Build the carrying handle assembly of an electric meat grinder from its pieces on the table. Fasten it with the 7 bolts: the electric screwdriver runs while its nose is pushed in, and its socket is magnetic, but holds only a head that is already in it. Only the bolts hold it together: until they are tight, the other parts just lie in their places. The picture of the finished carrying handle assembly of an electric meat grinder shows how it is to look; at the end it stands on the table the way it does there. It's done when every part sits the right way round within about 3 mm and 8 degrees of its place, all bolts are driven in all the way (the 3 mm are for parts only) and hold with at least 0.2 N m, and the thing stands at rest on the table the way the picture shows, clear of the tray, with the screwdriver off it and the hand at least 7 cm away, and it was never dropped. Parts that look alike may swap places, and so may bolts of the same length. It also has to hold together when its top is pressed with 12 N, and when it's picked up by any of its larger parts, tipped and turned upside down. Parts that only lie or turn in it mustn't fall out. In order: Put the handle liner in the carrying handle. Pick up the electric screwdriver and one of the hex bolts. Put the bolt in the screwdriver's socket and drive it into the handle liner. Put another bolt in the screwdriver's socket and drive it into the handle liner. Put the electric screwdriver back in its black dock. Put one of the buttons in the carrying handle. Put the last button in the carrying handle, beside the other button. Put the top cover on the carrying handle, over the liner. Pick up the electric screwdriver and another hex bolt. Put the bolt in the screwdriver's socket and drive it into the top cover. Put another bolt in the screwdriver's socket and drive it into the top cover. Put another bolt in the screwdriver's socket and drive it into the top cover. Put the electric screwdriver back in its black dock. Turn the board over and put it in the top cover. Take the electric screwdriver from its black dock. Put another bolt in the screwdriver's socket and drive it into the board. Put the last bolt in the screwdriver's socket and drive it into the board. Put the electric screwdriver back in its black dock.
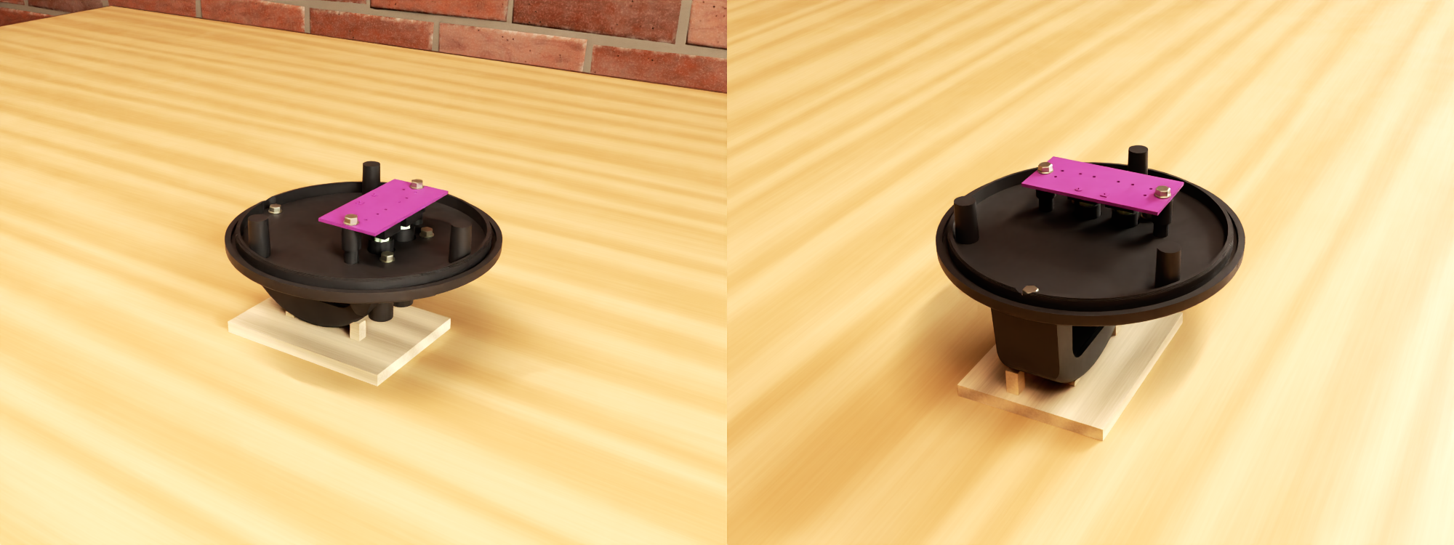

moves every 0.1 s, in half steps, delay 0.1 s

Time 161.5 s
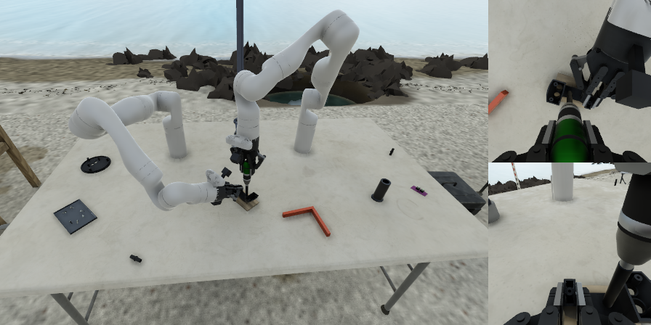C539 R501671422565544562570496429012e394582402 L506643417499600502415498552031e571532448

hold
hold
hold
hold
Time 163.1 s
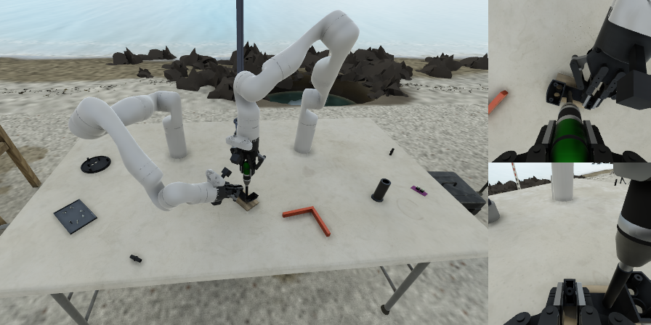C539 R501671422565544562570496429012e394582402 L506644417499600502415498552031e571532448

hold
L500510500
hold
hold
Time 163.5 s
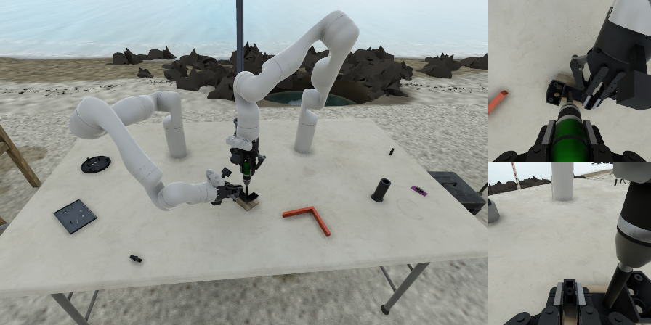C539 R501671422565544562570496429012e394582402 L506644417499600502415498552031e571532448

hold
L502512500
hold
hold
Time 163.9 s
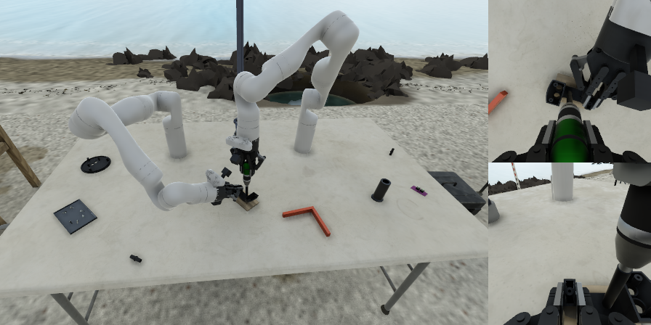C539 R501671422565544562570496429012e394582402 L506644417499600502415498552031e571532447

hold
hold
L500510502
hold
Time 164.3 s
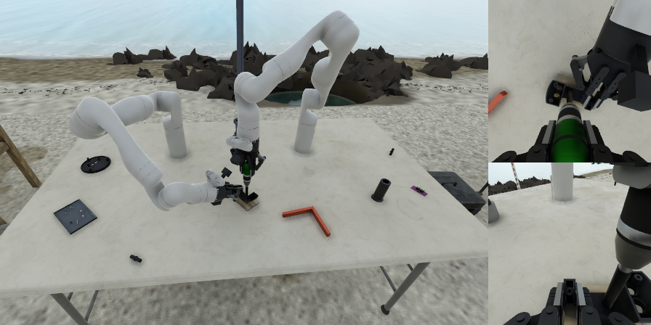C539 R501671422565544562570496429012e394582402 L506644417499600502415498552031e571532447

hold
hold
hold
hold
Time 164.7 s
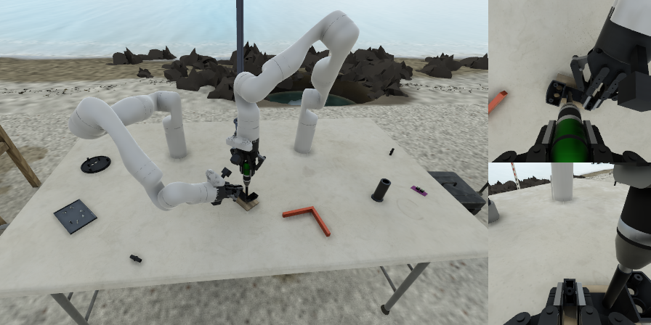C539 R501671422565544562570496429012e394582402 L506644417499600502415498552031e571532448

hold
Le513514481
hold
hold
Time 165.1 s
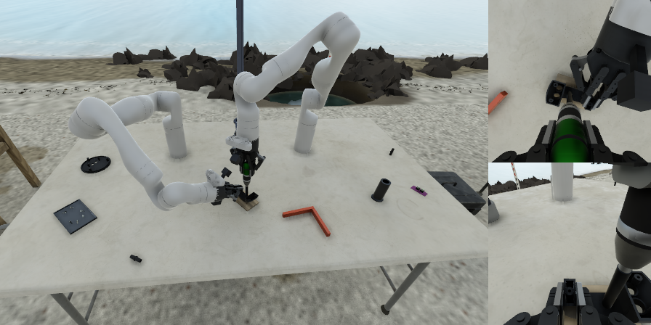C539 R501671422565544562570496429012e394582402 L506644417499600501415499552031e572533446

hold
hold
hold
hold
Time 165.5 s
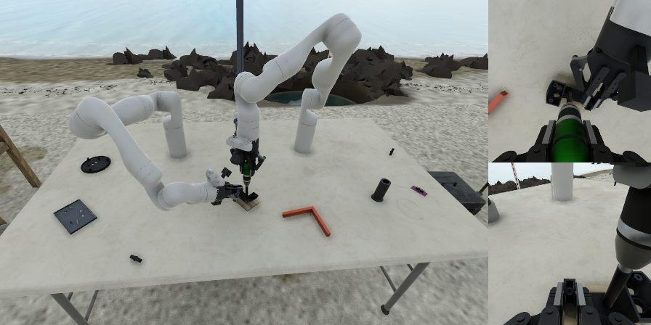C539 R501671421565544562570496429012e394582402 L506644417499600501415498552031e573533446

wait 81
L502506502
L502498502
L502486502
L502474502
L500452500
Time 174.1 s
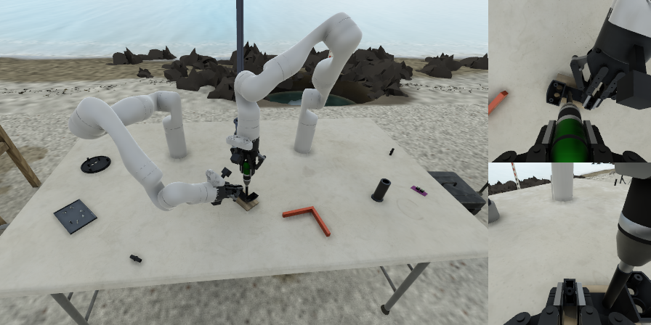C539 R501671422565544562570496429012e394582402 L507643417498600502415498552031e574532447

L498444500
L500450500
R500504500502500502514 L500460500
R500504500502500502511 L500474500
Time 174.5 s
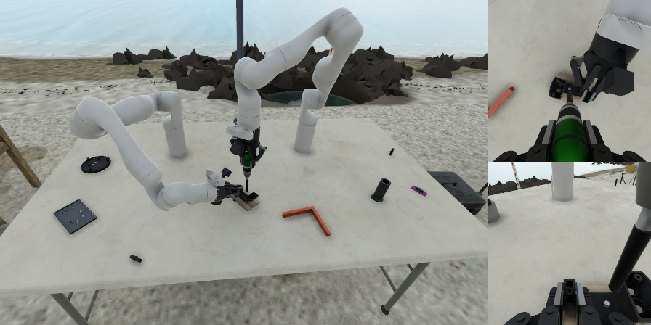C539 R501671422565544562570496429012e394583402 L507633417499600502415498552031e574530449

R498502498 L500484498
R498500498
R498490498
R494478494
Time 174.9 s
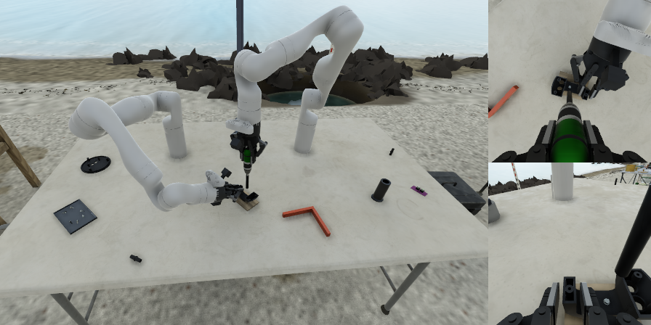C539 R500671421565544562570497429023e394582402 L507629417499600502415498552031e575529450

R485468489
R473464484500502504500
R457464481501504510489
R439466480503508516500
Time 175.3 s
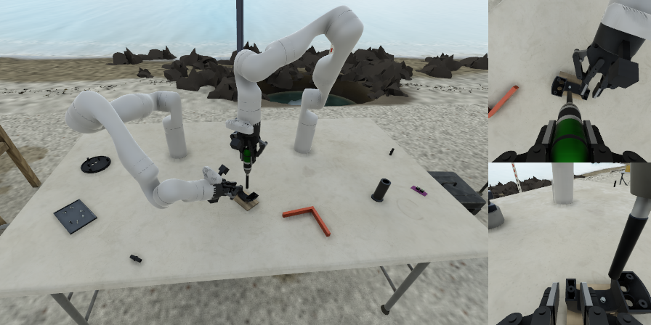C539 R496665419564546561570499428023e391574406 L507629417499600502415498552031e575529450

R421476483503512522500
R407488482502514528500
R397498482504516534500e489428545
R393502481504518534500
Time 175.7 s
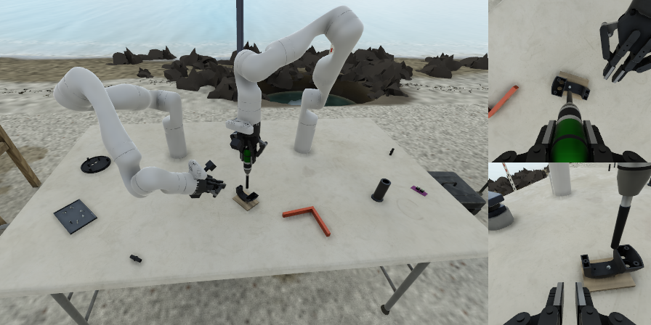C539 R481661415561554557563510423012e386563412 L507629417499600502415498552031e575529450

R391502485504520534500
R391504485502522534500
R391504483500522534500
R389504483500522532500
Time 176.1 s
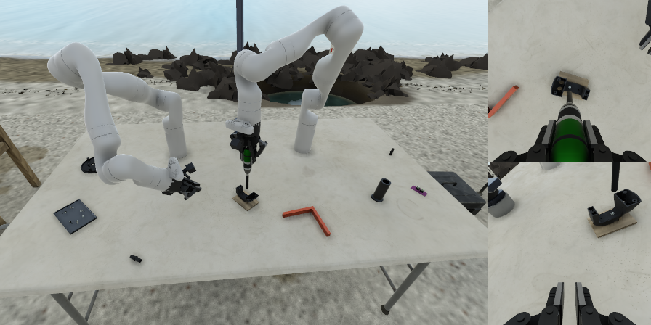C539 R454662410553570548543527414012e383547425 L507629417499600502415498552031e575529450

R391504483500524532500
R391504481498526532500
R393504481498526530500
R389504479496526530500
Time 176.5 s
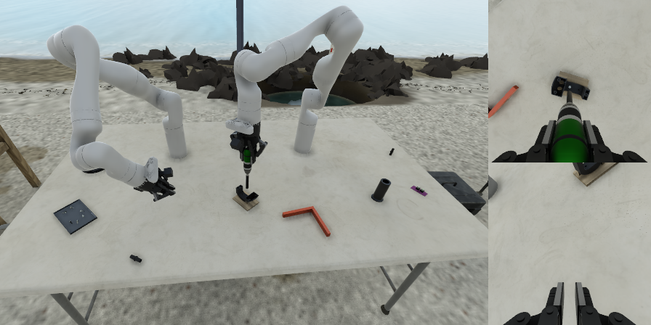C539 R432663407545580540522533408012e383541432 L507629417499600502415498552031e575529450

R389504479494526530500
R391504481494528528500e510474527
R391504483494528528500
R393502481492530528500
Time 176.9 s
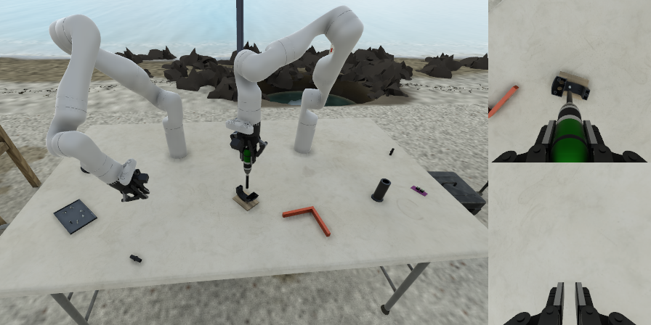C539 R404664402533590527492532406012e383534440 L507629417499600502415498552031e575529450

R391502483492530526500
R389504483491530523500
R389504483489530523500
R391502481489532523500
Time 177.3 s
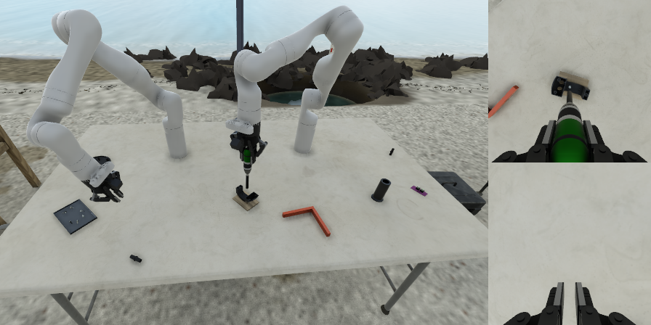C539 R379665398521597515465522409012e382531444 L507629417499600502415498552031e575529450

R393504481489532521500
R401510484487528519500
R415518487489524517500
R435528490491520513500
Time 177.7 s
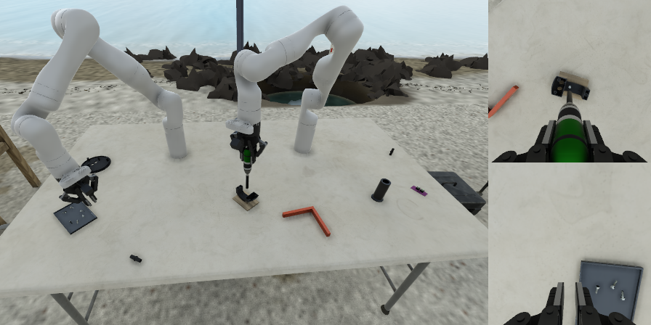C539 R356666395508600504443508418012e379532445 L507629417499600502415498552031e575529450

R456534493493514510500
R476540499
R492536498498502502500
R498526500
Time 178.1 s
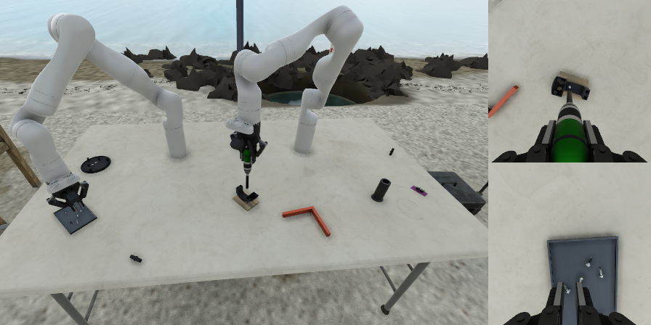C539 R347673393503600500436502423012e376536442 L507629417499600502415498552031e575529450

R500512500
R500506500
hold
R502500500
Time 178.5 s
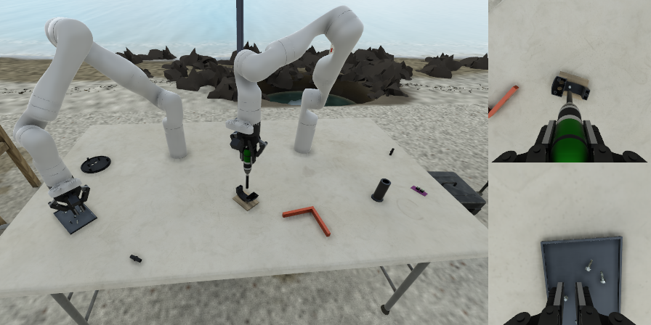C539 R347675394503600499436501423012e375537441 L507629417499600502415498552031e575529450

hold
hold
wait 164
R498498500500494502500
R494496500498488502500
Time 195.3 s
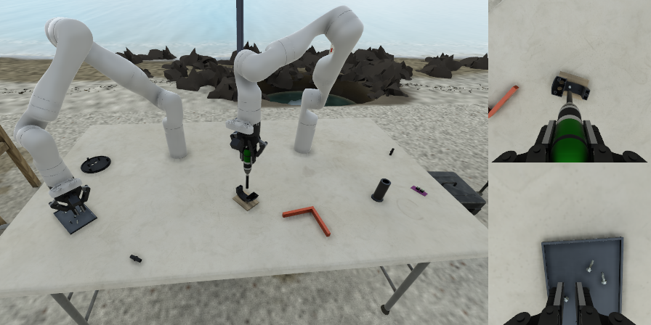C539 R347675393503600499436501423012e375537441 L507629417499600502415498552031e575529450

R488492501498478504500
R478488505500468506500
R472484502498454508500
R466480502497444510500
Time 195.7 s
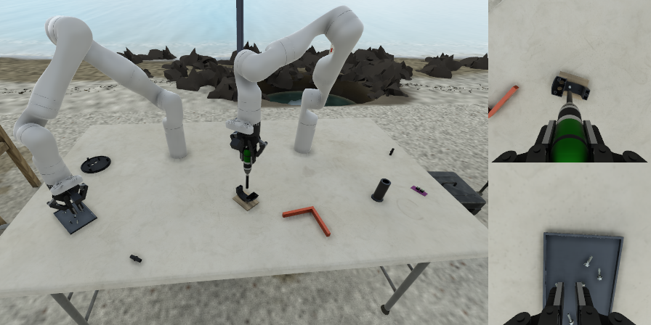C539 R345673393500600498453498412012e374535445 L507629417499600502415498552031e575529450

R464480504499440512500
R464480504501438512500
R462478504503436514500
R462478504503438514500
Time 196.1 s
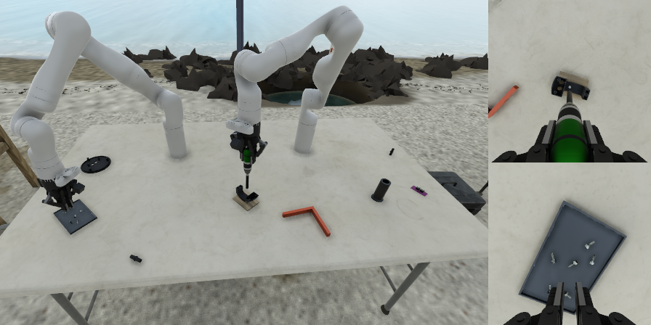C539 R338669394492600496497496400012e370533451 L507629417499600502415498552031e575529450

R468488502503444512500
R470500504503452510500
R478514501503462508500
R484524501502474506500
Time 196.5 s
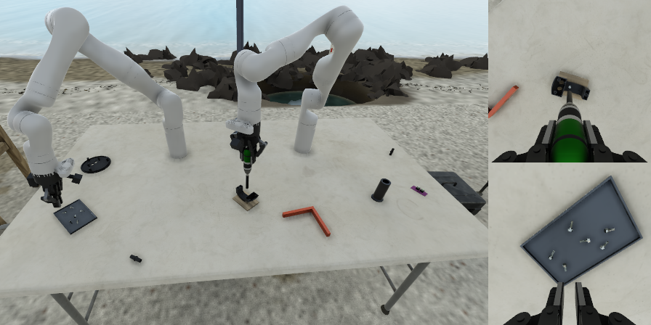C539 R333667395486599494534499406012e368532454 L507629417499600502415498552031e575529450

R494530502502486504500
R496530502
R500526498
R500516500
